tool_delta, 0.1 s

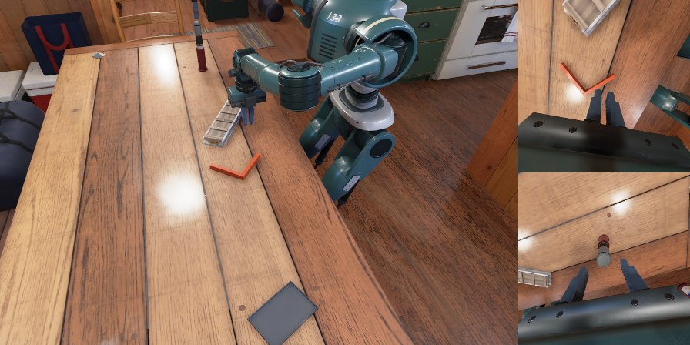R -284 551 1603, 0 100 0, -17 0 99, 58. L -38 650 919, 0 100 0, 95 0 32, 10. Base. Camera 822, 0 69 72, 100 0 0

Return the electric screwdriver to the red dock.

done
